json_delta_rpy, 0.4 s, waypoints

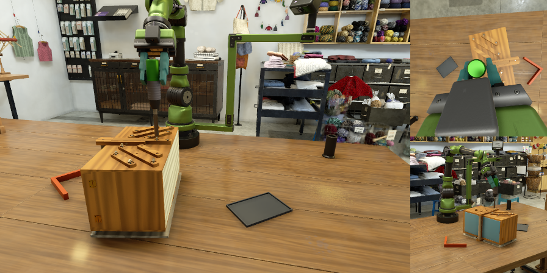R 453 78 337, 56 11 -82, 17 -98 -1, 35. Camera 1021 324 400, -93 -19 -33, -21 98 1

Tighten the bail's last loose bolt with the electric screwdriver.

{"arm": {"position": {"x": 1.5, "y": 0.5, "z": -4.0}, "grip": 0.27}}
